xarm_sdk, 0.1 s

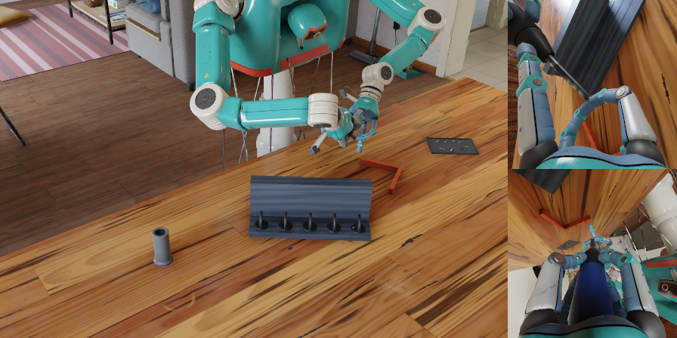R 436 -195 978, -26 75 -61, -59 38 71, 28, tips 0 -20 123, 20 0 123, 0 21 123, -22 0 122. L 401 -95 894, 27 -74 -62, -94 -33 -1, 0, tips 0 4 110, 90 0 114, 0 -5 110, -86 0 117. Base. Camera 1240 -1269 1702, -62 57 -54, 68 73 0
right.set_servo_cartesian([436.0, -195.1, 977.7, 130.7, 20.0, -144.7])
right.set_gripper_position(189)
right.move_thumb(0.0, -20.3, 123.1)
right.move_index(20.0, 0.0, 122.5)
right.move_middle(0.0, 21.1, 122.7)
right.move_ring(-21.6, 0.0, 122.1)
left.set_servo_cartesian([400.9, -95.1, 894.1, -179.1, -51.9, -71.3])
left.set_gripper_position(0)
left.move_thumb(0.0, 4.4, 110.4)
left.move_index(90.2, 0.0, 113.8)
left.move_middle(0.0, -4.7, 110.4)
left.move_ring(-85.7, 0.0, 116.5)
base.move(0.0, 0.0, 0.0)

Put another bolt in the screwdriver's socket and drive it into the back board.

right.set_servo_cartesian([434.8, -193.1, 977.7, 130.0, 16.2, -147.9])
right.set_gripper_position(89)
right.move_thumb(1.0, 11.7, 101.1)
right.move_index(-22.0, -1.0, 87.5)
right.move_middle(5.0, -20.9, 87.7)
right.move_ring(16.4, -1.0, 92.2)
left.set_servo_cartesian([400.3, -95.2, 895.3, -179.1, -51.9, -71.3])
left.move_thumb(0.0, 2.4, 109.4)
left.move_index(89.8, 0.0, 114.0)
left.move_middle(0.0, -2.9, 109.2)
left.move_ring(-85.6, 0.0, 116.6)
base.move(0.1, 0.0, 0.0)
